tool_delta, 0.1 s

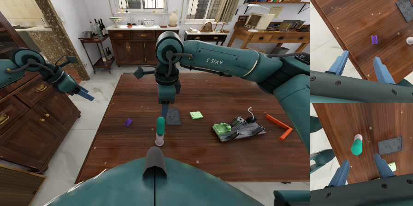R 34 291 270, 0 100 1, 0 -1 100, 59. L -315 315 370, 30 91 30, 71 0 -71, 60. Base. Head 0 45. Camera 572, 0 71 71, 100 0 0

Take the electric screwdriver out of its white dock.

R505489504501500526500 L501500499501501500500 B500500500
